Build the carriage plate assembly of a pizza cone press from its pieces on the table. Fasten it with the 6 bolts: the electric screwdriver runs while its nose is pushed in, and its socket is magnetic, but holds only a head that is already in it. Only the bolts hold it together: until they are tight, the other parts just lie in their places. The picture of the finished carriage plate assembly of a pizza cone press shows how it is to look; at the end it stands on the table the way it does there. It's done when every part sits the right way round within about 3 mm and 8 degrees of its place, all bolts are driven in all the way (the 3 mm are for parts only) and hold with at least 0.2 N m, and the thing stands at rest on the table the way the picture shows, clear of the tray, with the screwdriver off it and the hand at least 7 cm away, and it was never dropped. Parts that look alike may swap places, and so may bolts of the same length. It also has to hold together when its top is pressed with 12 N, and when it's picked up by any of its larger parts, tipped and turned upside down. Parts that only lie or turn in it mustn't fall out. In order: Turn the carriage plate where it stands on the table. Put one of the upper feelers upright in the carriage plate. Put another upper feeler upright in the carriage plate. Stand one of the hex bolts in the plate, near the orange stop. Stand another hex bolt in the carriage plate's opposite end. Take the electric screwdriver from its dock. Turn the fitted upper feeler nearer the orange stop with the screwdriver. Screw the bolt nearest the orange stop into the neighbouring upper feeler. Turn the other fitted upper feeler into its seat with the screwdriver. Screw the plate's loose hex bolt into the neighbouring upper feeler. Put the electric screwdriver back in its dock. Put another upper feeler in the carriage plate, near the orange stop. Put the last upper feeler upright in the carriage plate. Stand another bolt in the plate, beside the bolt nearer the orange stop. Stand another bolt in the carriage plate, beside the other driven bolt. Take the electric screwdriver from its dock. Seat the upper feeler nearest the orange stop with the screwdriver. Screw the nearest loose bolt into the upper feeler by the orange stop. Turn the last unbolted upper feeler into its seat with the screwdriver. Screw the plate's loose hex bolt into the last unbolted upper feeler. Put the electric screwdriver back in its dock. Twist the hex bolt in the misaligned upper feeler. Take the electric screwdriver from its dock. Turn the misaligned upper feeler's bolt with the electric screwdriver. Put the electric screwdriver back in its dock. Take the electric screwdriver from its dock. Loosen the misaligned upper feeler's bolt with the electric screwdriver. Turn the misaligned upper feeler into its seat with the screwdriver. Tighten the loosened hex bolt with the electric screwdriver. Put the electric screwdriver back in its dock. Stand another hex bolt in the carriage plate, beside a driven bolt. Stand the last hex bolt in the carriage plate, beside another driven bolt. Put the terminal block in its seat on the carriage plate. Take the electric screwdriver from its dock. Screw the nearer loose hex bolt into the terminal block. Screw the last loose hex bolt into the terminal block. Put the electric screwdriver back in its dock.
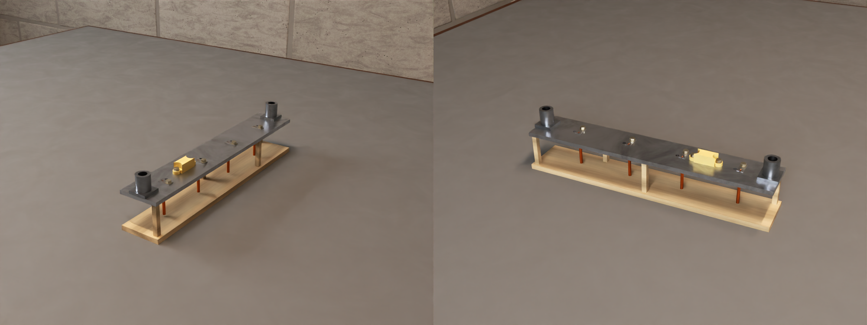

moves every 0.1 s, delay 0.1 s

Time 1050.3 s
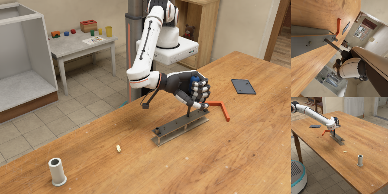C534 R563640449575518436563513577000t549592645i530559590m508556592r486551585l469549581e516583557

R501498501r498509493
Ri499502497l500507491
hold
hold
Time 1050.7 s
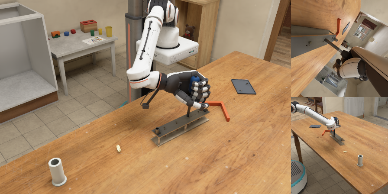C534 R563640449575518436563513577000t549592645i529559590m508556592r486551585l469549581e516583557

hold
hold
hold
hold
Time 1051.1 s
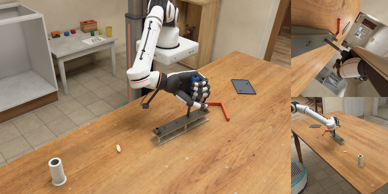C534 R563640449575518436563513577000t549592645i529560590m508556592r486551585l469549581e516583557

Ri501502497
hold
hold
hold
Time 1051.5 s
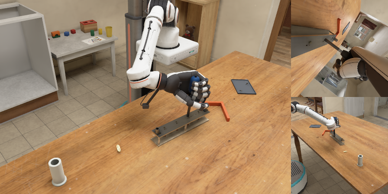C534 R563640449575518436563513577000t549592645i529560590m508556592r486551585l469549581e516583557

hold
Rr499509493
hold
hold
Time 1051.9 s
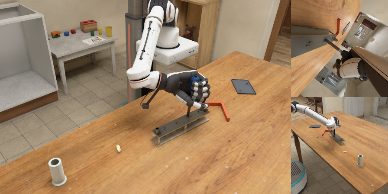C534 R563640449575518436563513577000t549592645i530560590m508556592r486551585l469549581e516583557

Rl499507492
Ri500501497
hold
hold
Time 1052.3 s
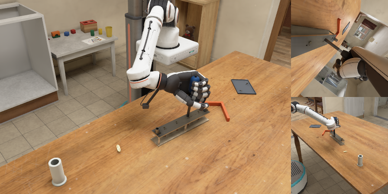C534 R563640449575518436563513577000t549592645i530560590m508556592r486551585l469549581e516583557

Ri499502497
hold
Rr499509494
hold
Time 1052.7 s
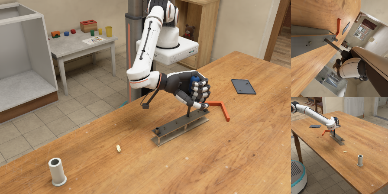C534 R563640449575518436563513577000t549592645i529560590m508556592r486551585l469549581e516583557

hold
hold
Ri500501497
Rl500507491
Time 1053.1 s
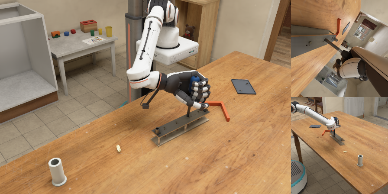C534 R563640449575518436563513577000t549592645i529560590m508556592r486551585l469549581e516583557

hold
Ri501501497
Rm499509494
hold
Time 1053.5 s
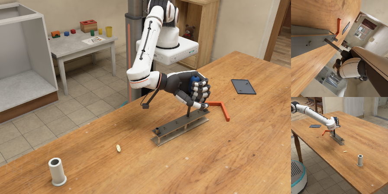C534 R563640449575518436563513577000t549592645i529560590m508556592r486551585l469549581e516583557

hold
hold
Rr498509493
hold
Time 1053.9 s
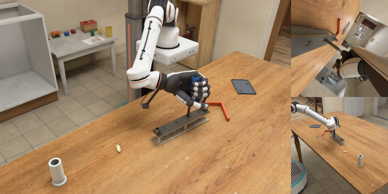C534 R563640449575518436563513577000t549592645i530559590m507556592r486551585l469549581e516583557

Ri499502498l499507491
Rr499509493
hold
hold
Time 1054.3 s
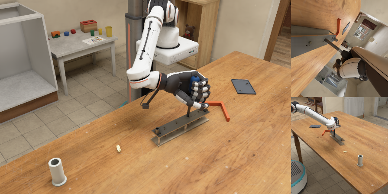C534 R563640449575518436563513577000t549592645i529560590m507556592r486551585l469549581e516583557

hold
hold
hold
Ri501501497
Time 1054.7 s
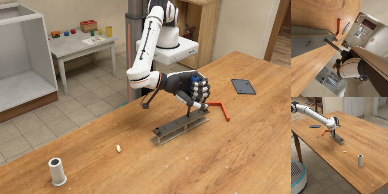C534 R563640449575518436563513577000t549592645i529560590m507556592r486551585l469549581e516583557

hold
R501497501m500509494
R501497502500500500500
R500495502
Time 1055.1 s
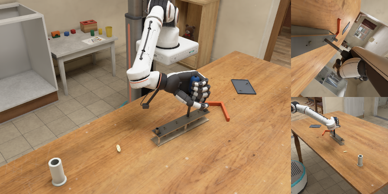C534 R563640450575518436563513577000t549592645i530559590m508556592r486551585l469549581e516583557

R500492502501500501500
R499492500501503501500
R498495498501507501500l500507491
R495497497500511501500
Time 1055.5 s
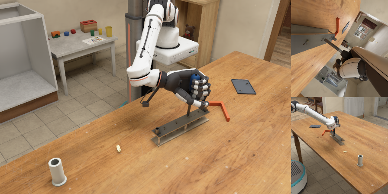C534 R563638449574518435564513576000t549592645i530559590m508556592r486551585l469549581e516580557

R494497497500512501500
R493498498501512501500i499502497
R492498498501513501500
R492498499501513501500
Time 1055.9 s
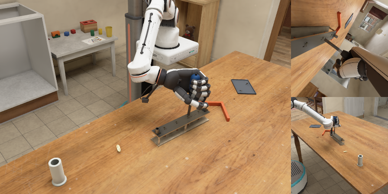C534 R560638446562518423576513564000t549592645i529559590m508556592r486551585l469549581e516571562

R492498500501513501500
R492498500501513501500
R492498499501513501500
R493498499501512501500
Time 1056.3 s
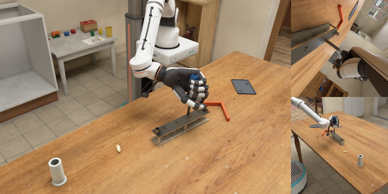C534 R556638444545518412587513547000t549592645i529560590m508556592r486551585l469549581e517562567

R492497500501513500500
R491496500501513500500i501501497
R491497500501513501500
R492497501501513501500l499507492
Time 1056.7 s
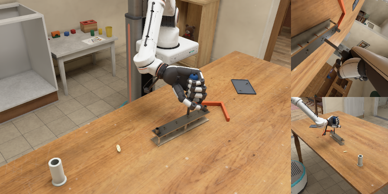C534 R551638443527518405595513530000t549592645i529560590m508556592r486551585l469549581e519555572

R492497503501512500500
R492498503501512500500
R492499503501513501500
R493499503501513501500
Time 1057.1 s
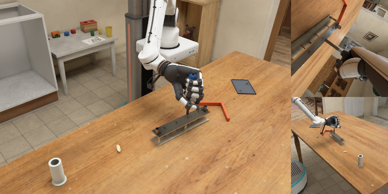C534 R546638442509518402598513511000t549592645i530559590m508556592r486551585l469548581e522550577

R493498503501513500500
R493498503501513500500
R493498503501513500500i499502498
R493497504501513500500
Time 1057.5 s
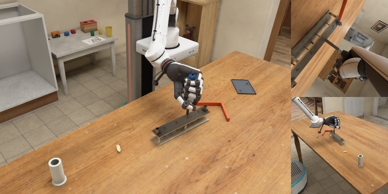C534 R542638443489519402599514492000t549592645i530559590m508556592r486551585l469548581e525545580

R493497504501513500500
R493497505501512500500
R493498506500513500500
R494497506500513500500
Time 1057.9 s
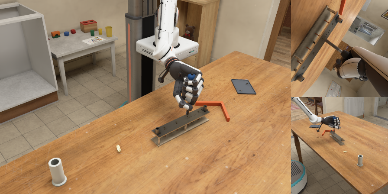C534 R537638444471519406595514474000t549592645i529560590m508556592r486551585l469549581e529542584

R494498506501513500500
R495498506501513500500i501501497
R495498507500513500500l500507492
R495499507500513500500
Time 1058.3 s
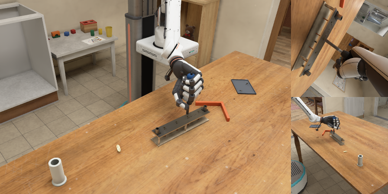C534 R534638446456519413590514458000t549592645i529560590m508556592r486551585l469549581e533540586

R496498506500513500500
R496497507501513500500
R496497508501513500500
R496497507500513500500
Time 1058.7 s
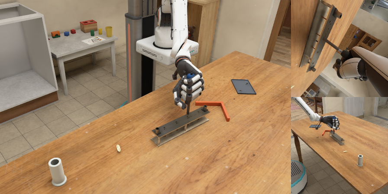C534 R531638448440519422580514442000t549592645i530559590m508556592r486551585l469549581e537540587

R496497507500514500500
R496497508500513500500
R497497508500513500500
R496497508500514500500i499502497
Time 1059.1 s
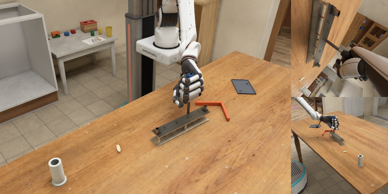C534 R527638452425519437566514426000t549592645i530559590m508556592r486551585l469549581e541540587

R497497507500514500500
R497498508500513500500
R498498508500513500500
R498498509500513500500r499510494
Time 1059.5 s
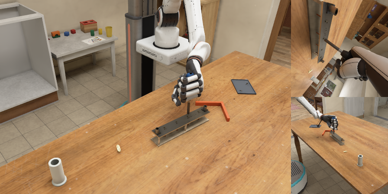C534 R525638456414519453550515415000t549592645i529560590m508556592r486551585l469549581e545541586

R499498509500513500500
R500497508500513500500
R499497507500513500500i501502497
R499498506500510500500
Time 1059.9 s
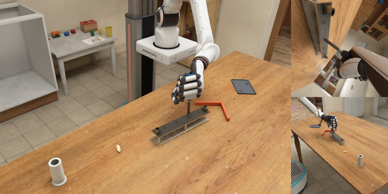C534 R524638460407519468535515408000t549592645i529560590m508556592r486551585l469549581e550544584

R500498504499506500500
hold
R500499501500501499500
R500498501500501499500r498509493l499507491
